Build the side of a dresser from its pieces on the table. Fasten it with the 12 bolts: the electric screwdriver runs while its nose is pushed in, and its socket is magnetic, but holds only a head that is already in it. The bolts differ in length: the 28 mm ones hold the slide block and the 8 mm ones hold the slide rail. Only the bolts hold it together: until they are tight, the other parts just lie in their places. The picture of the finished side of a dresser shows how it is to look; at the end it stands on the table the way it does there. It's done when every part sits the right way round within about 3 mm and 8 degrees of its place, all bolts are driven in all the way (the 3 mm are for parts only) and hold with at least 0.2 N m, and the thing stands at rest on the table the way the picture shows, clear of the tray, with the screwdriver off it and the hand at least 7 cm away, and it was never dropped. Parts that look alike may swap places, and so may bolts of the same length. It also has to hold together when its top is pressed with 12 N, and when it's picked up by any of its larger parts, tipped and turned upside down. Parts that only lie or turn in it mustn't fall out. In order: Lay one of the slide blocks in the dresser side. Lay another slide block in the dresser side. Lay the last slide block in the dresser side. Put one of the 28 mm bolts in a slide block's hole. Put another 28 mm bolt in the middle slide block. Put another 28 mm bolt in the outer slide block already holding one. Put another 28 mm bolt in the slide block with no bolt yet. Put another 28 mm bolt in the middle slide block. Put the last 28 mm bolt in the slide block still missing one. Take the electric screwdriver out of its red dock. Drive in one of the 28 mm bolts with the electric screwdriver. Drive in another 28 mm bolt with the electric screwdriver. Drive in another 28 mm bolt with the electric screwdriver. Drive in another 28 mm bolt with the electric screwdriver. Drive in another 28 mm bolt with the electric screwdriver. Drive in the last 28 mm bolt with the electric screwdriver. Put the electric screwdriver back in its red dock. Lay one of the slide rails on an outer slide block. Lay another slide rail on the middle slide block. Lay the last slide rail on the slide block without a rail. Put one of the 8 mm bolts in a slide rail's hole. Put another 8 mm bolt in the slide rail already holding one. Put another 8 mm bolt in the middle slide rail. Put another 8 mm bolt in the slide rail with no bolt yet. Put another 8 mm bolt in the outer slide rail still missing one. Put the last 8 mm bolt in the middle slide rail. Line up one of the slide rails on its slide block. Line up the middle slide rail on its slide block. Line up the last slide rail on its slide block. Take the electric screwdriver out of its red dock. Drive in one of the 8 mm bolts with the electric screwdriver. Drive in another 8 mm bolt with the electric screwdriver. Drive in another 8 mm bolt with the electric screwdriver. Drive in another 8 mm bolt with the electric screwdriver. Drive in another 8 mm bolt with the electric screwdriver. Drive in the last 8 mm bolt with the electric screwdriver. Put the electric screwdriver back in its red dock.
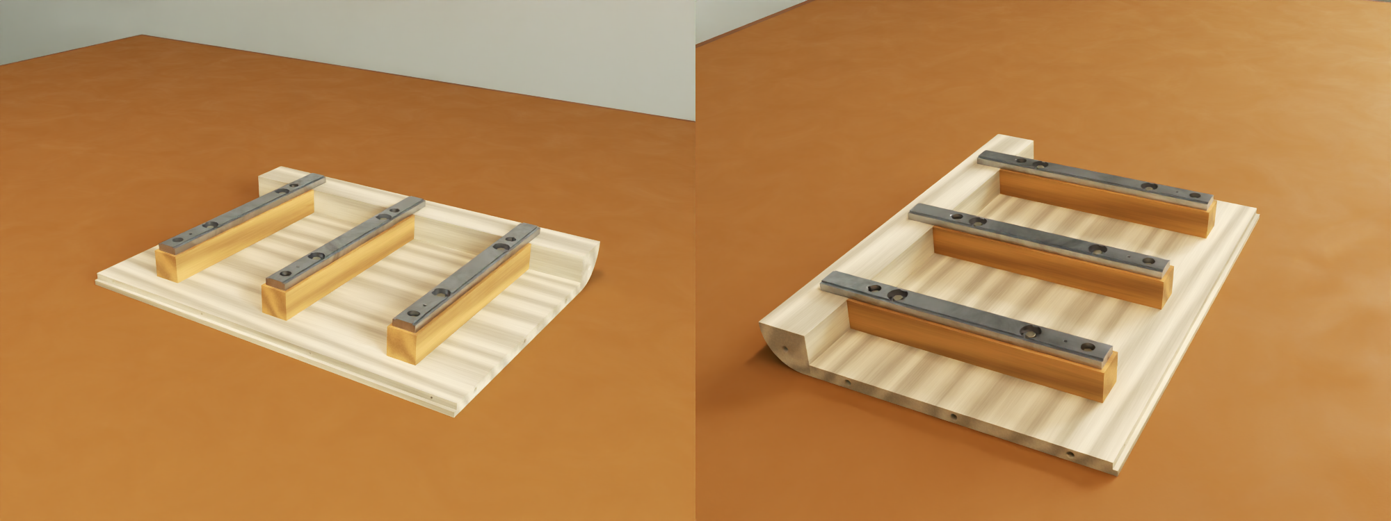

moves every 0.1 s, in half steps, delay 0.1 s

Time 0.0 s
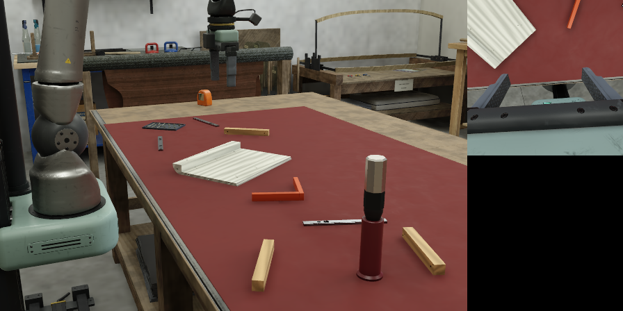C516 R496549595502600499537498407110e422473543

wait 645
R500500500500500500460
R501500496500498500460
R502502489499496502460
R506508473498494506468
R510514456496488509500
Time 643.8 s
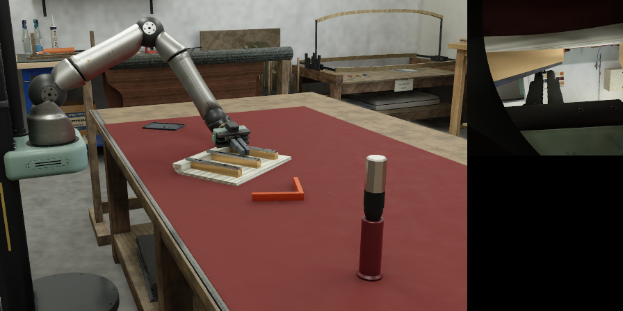C516 R508612645542528414590502545006e432524713

R501502498
hold
hold
hold
hold
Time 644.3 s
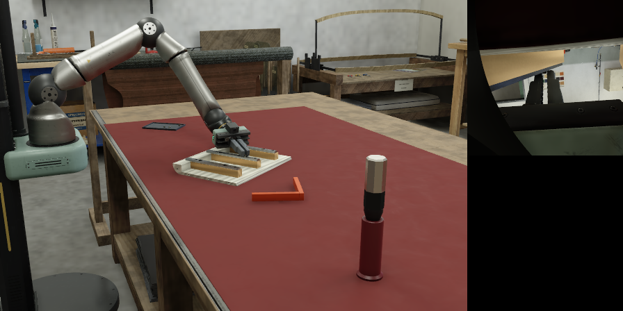C516 R508612645542528414590502545006e432524713

hold
R500500500500500500514
R500500500500500500506
hold
hold
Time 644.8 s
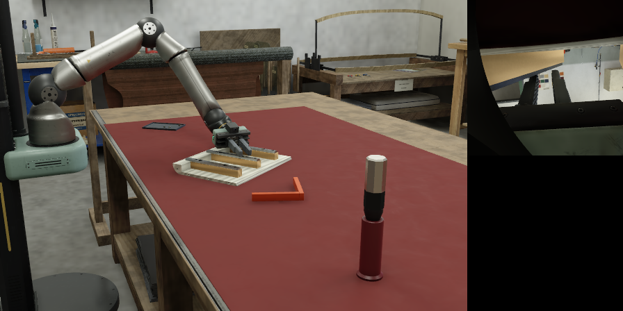C516 R508612645542528414590502545020e432524713

hold
hold
hold
hold
R500498500500500500506
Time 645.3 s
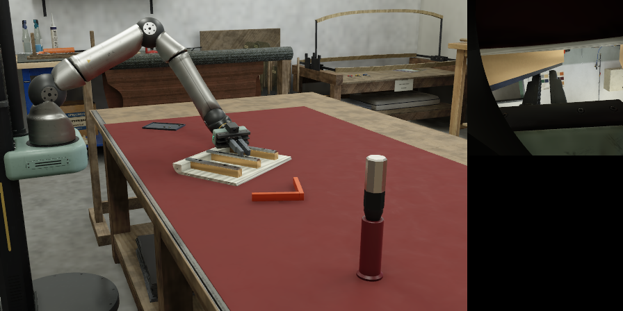C516 R508612645542528414590502545012e432524713

R500494500
R500490500
R500490500
R500492500
hold
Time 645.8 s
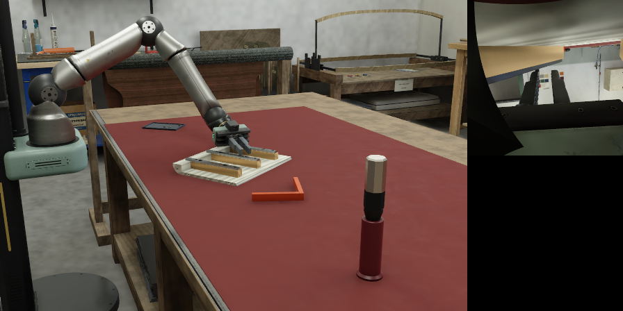C516 R508610645542528414590501545018e431523713

hold
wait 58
R499498502
R498494506
R491490518504502501500
R483486532508504503500
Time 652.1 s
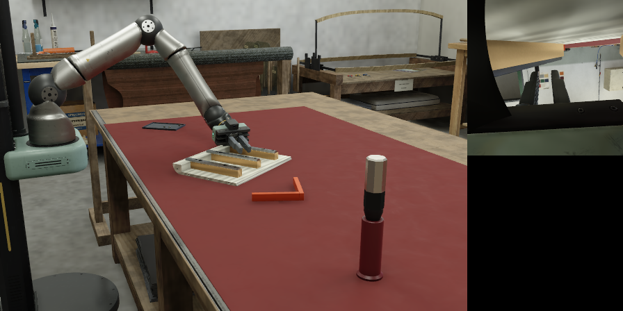C516 R508609646542528414590501544018e430521713

R475482553511508505500
R468486570517512507492
R461488584519516508500
R458492592521516509500
R456496598522516507500
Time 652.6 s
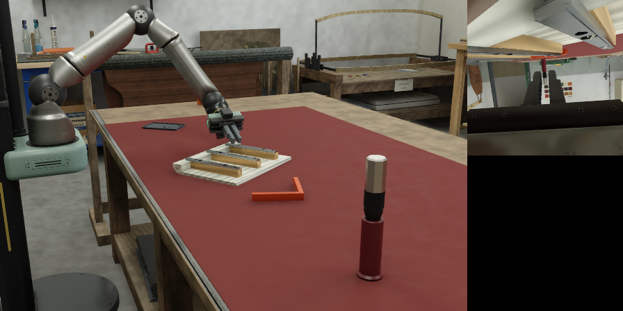C516 R499605665532542415594501535010e423511715

R455496597523516506500
R455498597523516506500
R455500597524516507500
R455504597524518507500
R456504598523518506500
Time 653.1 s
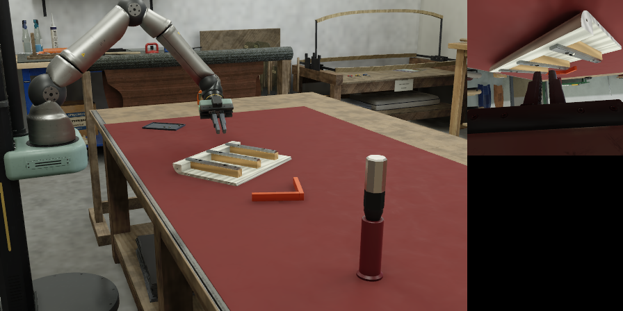C516 R487604692517562423598500522010e417506717

R455506600524516504500
R456506598525516502500
R455506597523518501500
R456506598523518501500
R456506598523516501500
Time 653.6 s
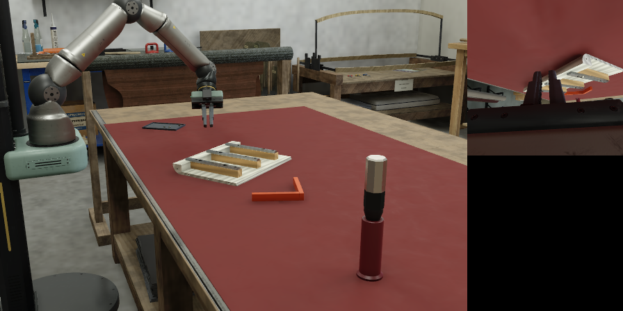C516 R475606719504577437600499506010e413504720

R456506598524516499500
R455508597524516499500
R454508599524516499500
R454510599524516499500
R455512597524516497500
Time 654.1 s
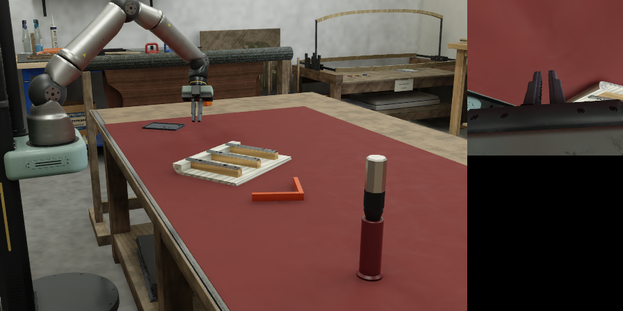C516 R462607747497590456600499490010e410504724

R455512597524516497500
R455512597524516497500
R457516597525516495500
R459520595523516494500
R460524586521514494500
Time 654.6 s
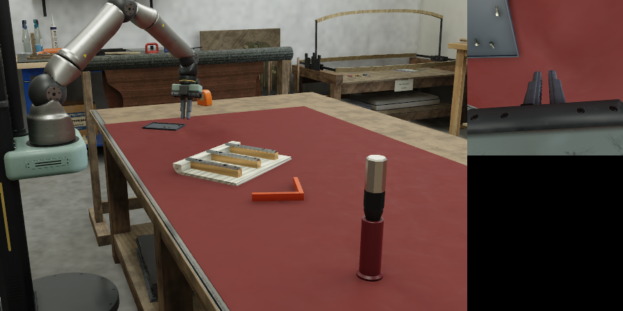C516 R451611774496597477597498475010e407504729

R467526572518512495500
R476524551512508496500
R485522533508504498500
R492514516
R498508503
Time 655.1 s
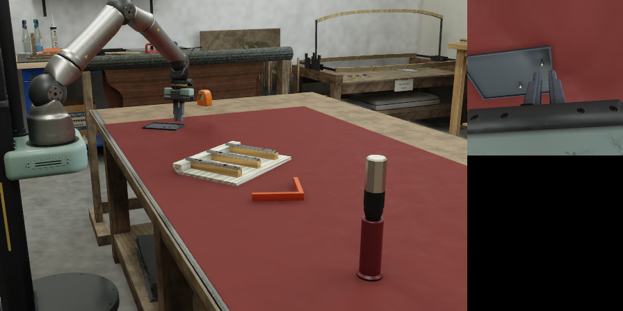C516 R444617790498599489594499467010e405507734

R500504500501500498500
hold
hold
R500498500
hold
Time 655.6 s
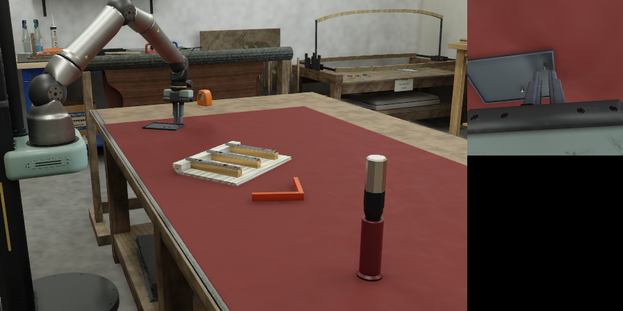C516 R444618790498599490594498467010e405507734

hold
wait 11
R500504500500506500500
R500508500500512500500
R497510501500514500500
R497512501500514500500
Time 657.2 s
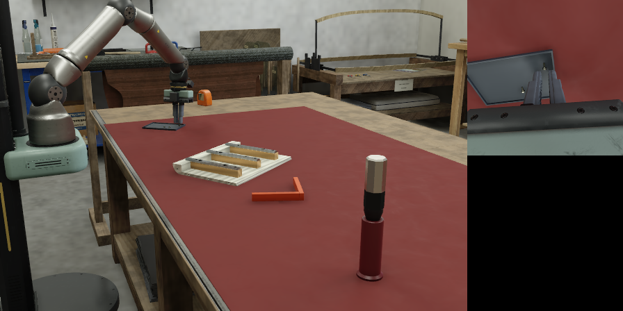C516 R444619790498599490592498461010e405507734

R499510502500512500500
R499504502500512500500
R496500502500518500500
R496500502500524500500
R496502502500522500500
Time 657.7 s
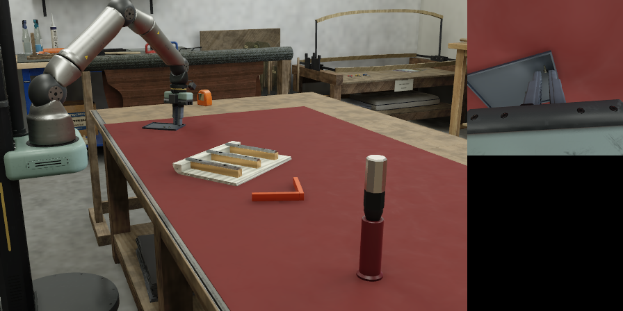C516 R443620790496599490585498448010e405508735

R496502502500514500500
R497504501500508500500
hold
R500502500
hold
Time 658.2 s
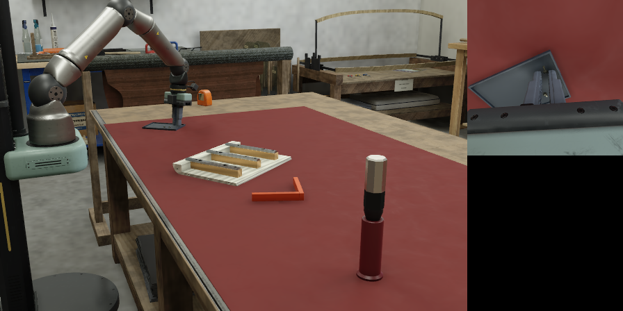C516 R443621791495599490580498440010e405508736

hold
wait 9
R501500498500490500500
R501500498500476500500
R501500498500476500500
hold
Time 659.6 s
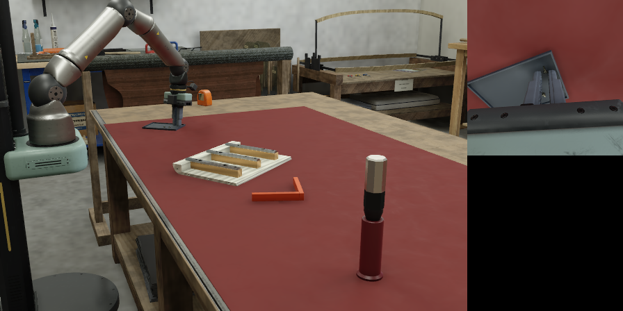C516 R443621791496599490586498449010e405508735

hold
hold
hold
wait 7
R502500501500500500490
hold
